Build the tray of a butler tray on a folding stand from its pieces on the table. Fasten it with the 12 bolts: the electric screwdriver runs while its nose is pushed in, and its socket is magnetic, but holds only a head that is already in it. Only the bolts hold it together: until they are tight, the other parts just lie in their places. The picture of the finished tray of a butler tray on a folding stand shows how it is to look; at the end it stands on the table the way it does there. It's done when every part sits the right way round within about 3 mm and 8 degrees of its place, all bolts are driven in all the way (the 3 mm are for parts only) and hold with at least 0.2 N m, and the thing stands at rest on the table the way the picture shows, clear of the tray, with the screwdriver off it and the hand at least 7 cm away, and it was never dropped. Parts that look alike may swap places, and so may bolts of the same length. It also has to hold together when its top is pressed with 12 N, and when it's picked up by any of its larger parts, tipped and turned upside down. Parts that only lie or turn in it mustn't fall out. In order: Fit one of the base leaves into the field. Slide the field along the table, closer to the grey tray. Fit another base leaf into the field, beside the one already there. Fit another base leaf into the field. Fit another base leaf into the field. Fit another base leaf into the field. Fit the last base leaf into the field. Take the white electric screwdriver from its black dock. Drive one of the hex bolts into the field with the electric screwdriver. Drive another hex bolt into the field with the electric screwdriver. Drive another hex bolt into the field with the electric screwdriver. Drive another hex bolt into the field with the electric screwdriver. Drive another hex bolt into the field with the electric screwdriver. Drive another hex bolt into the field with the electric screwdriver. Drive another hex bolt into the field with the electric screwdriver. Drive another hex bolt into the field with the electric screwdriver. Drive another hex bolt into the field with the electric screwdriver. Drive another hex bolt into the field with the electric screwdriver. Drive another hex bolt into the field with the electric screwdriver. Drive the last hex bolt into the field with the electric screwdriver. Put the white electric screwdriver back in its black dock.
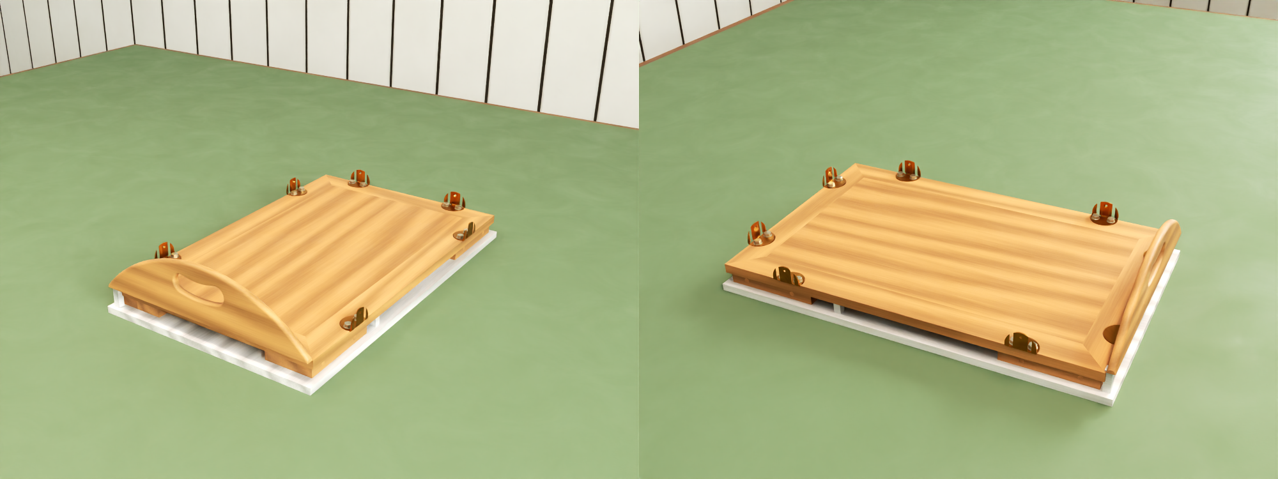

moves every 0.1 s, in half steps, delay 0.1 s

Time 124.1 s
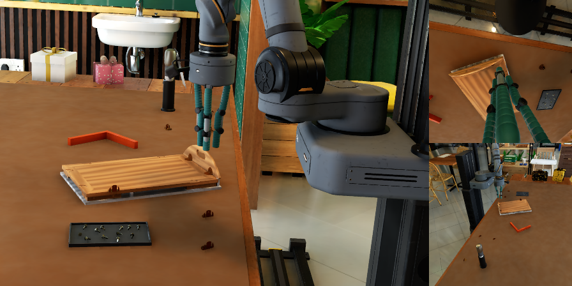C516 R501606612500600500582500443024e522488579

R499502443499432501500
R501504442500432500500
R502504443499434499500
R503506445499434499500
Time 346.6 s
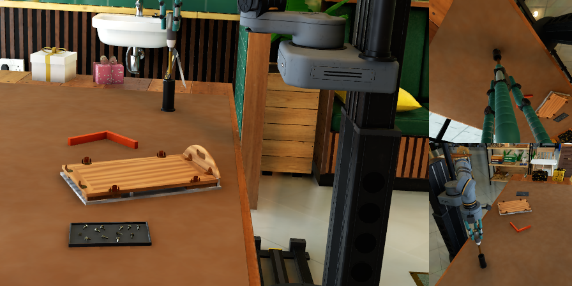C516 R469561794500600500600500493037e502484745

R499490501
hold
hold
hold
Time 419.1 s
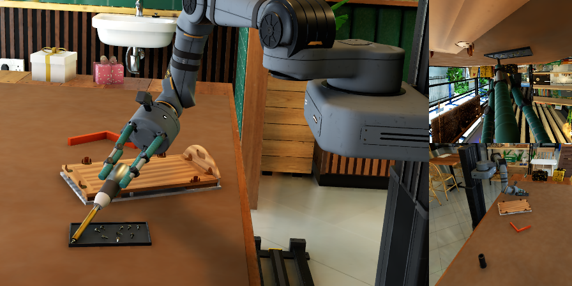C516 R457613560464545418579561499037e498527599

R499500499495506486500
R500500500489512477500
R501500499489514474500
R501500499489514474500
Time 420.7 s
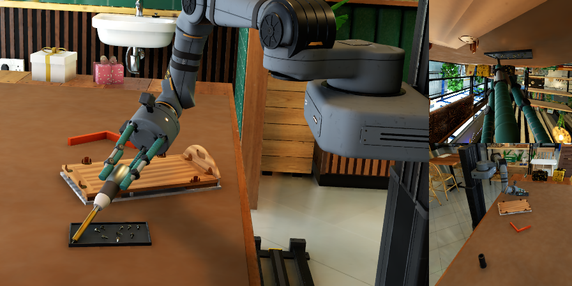C516 R457613560464545418572569506037e498528598

R501498501509488522500
R500500500507492513500
R500500500499502496500
R500500500491510481500
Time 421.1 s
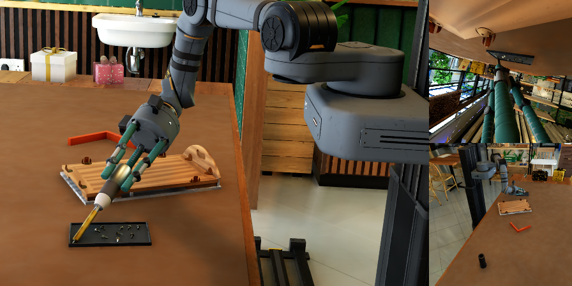C516 R457613560465545418560578517037e498528597

R500500500489514474500
R499498501491514476500
R501494504495508486500
R504492510
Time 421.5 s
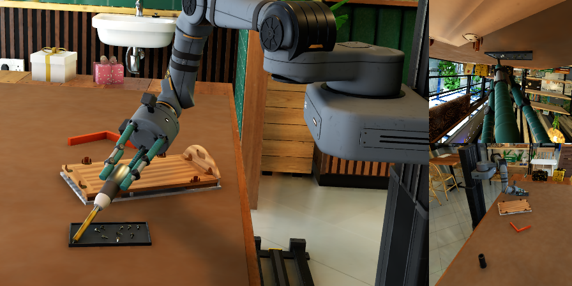C516 R457613560465545418573568506037e498528598

R505492514
R505492520
R506494524
R508496526
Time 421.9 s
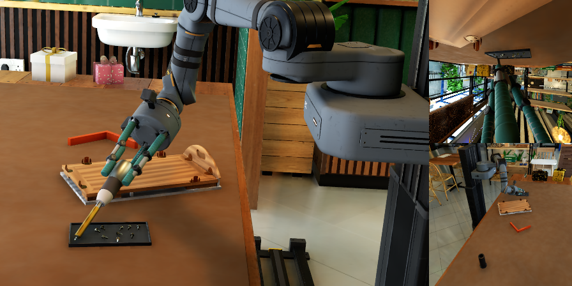C516 R458612563465545418574567505037e498526600

hold
R501498504
hold
hold
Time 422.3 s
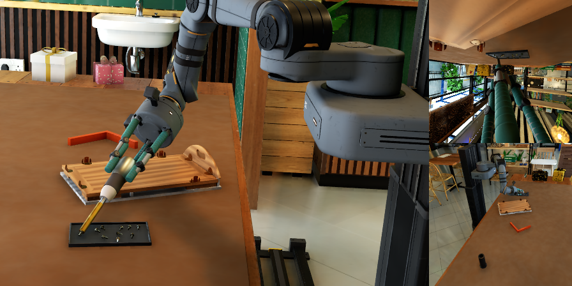C516 R459611566465545418574567505037e499527602

hold
hold
hold
hold
hold
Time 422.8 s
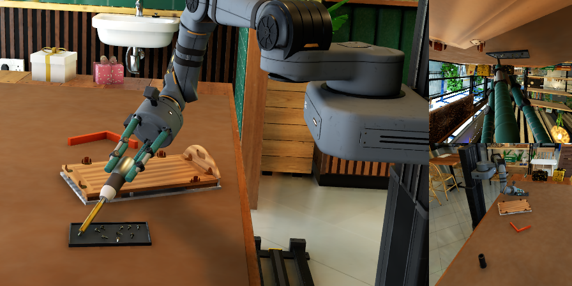C516 R459611566465545418574567505037e499526602

hold
hold
hold
hold
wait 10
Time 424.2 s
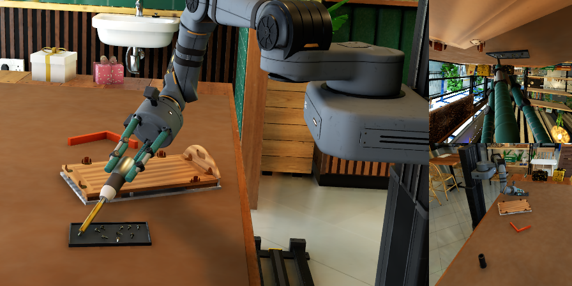C516 R459611566465545418574567505037e499526602

hold
hold
hold
hold
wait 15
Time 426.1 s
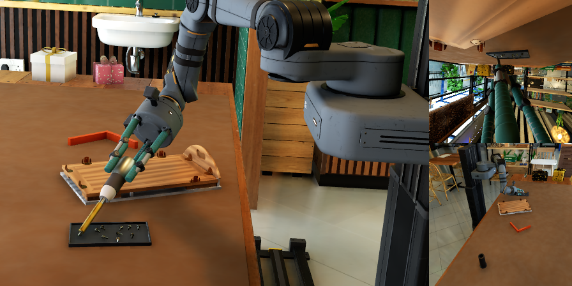C516 R459611566465545418574567505037e499526602

hold
hold
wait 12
R501492501500500500500
R501480504504500499500
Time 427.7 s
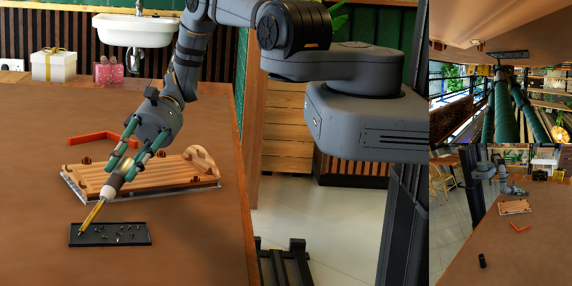C516 R459611566465545418574567505037e499526602

R501460510510500496500
R502440514517500492500
R502428517523500489500
R502424517527498488500
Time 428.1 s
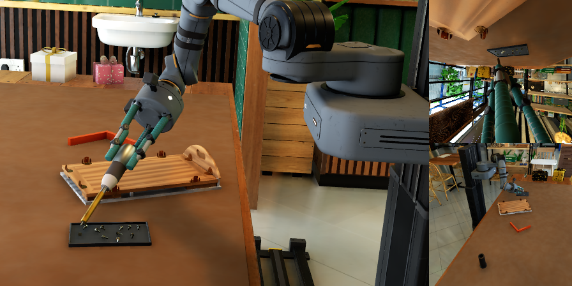C516 R459603568466553422576564510037e501515598

R499430517529498487500
R494442517529498487500
R491454517529498487500
R490462515529500487500
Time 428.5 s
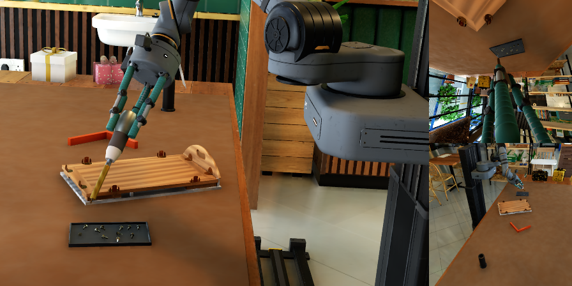C516 R459589572473572437582552524037e503495584

R493466513530500488500
R494472511532500487500
R493476510532500487500
R490482510532500487500
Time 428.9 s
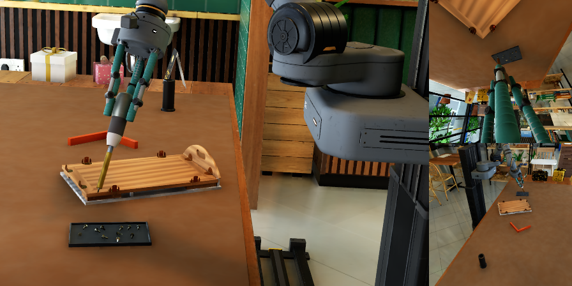C516 R457582575481588456587536534037e504485571

R490488510532500487500
R490494507532500487500
R490498507530500488500
R493500510527498488500
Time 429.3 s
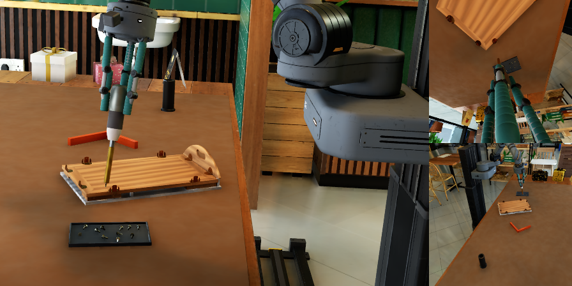C516 R455579577491597479590517541037e503481560

R495500521524498491500
R498502530519500494500
R502504531511500495500
R503502530506500497500
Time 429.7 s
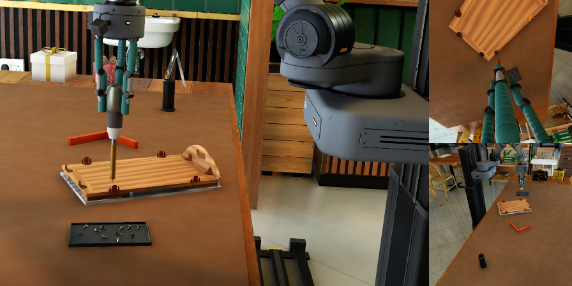C516 R454580581499600497590503543037e500481555

R502500520
R503498509
R501498501
hold
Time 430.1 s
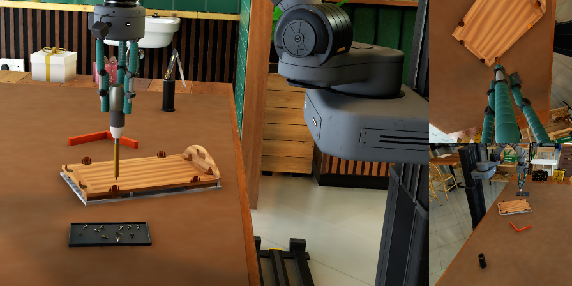C516 R454580586500600499590500543037e499482557

hold
hold
hold
hold
hold
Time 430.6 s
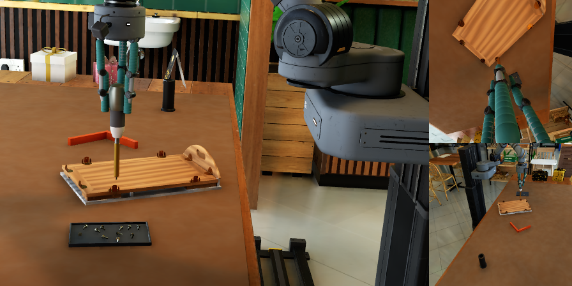C516 R454580586500600499590500543037e499482557

hold
hold
hold
hold
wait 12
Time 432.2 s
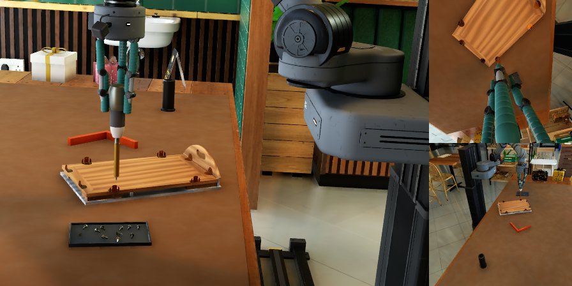C516 R454580585500600499590500543037e499482557

hold
hold
hold
hold
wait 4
